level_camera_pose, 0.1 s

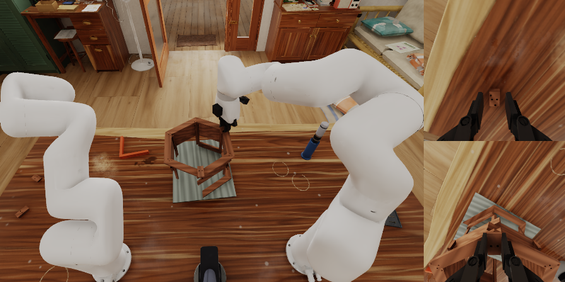R 55 604 589, 0 100 0, 59 0 -80, 21. L -662 746 629, 0 100 0, 53 0 -85, 36. Camera 804, 0 77 64, 100 0 0
R514651397500600500559500420021 L334686407500600500553500415036

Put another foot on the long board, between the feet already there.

R514651397500600500559500420000 L334687407
